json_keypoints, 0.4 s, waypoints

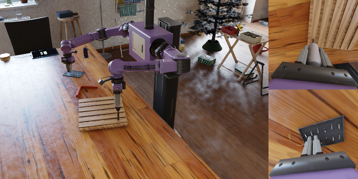R 547 -402 29, 0 0 -100, -68 74 0, 8. L 441 367 171, 1 -1 -100, -32 -95 0, 37. Base. Camera 883 1519 987, -37 -77 -52, -90 43 0
{"right": {"points": [546.8, -401.6, 149.0, 556.3, -411.9, 29.0, 537.2, -391.2, 29.0]}, "left": {"points": [440.1, 367.4, 290.7, 432.1, 339.9, 170.7, 450.4, 393.6, 170.6]}, "base": [0.0, 0.0, 0.000]}

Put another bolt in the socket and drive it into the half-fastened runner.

{"right": {"points": [544.8, -406.8, 142.0, 554.5, -417.4, 22.0, 534.9, -396.0, 22.1]}, "left": {"points": [440.3, 367.7, 286.5, 433.9, 344.9, 166.6, 449.1, 389.6, 166.5]}}
